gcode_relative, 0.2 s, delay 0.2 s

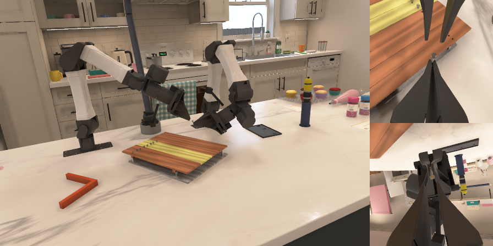R 265 82 121, 31 81 -50, -94 35 -1, 14. L 276 115 97, -32 -80 -50, -92 38 -3, 2. Camera 1169 -317 412, -88 38 -30, 41 91 -7

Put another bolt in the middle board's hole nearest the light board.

T2 G91 G1 X-0.3 Y0.1 Z-0.7 A0.0 B0.3 C0.2 S0.0
